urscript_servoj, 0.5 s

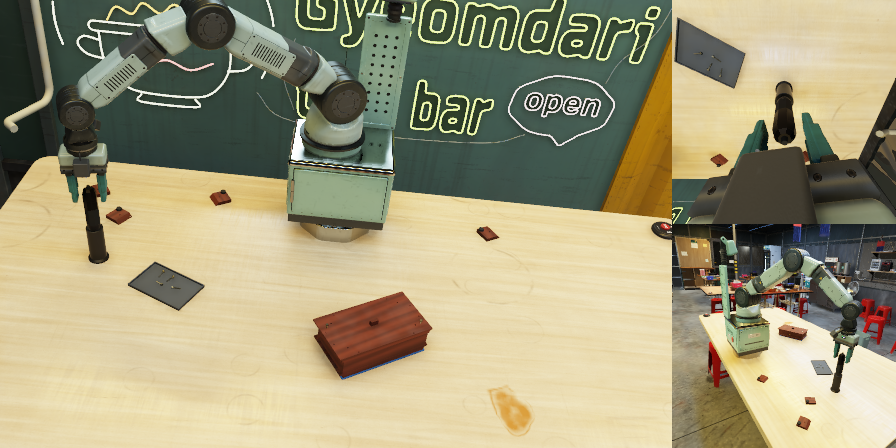R joints 65 51 -1 77 1 52 -78, 240 -562 946, -1 1 -100, 20 -98 -1, 50. Camera 1511 -35 1917, -79 2 -61, -4 99 9
servoj([1.1365, 0.8894, -0.0203, 1.3505, 0.0140, 0.9061, -1.3585])
rq_move(120)

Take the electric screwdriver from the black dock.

servoj([1.1349, 0.9582, -0.0218, 1.3638, 0.0164, 0.8217, -1.3438])
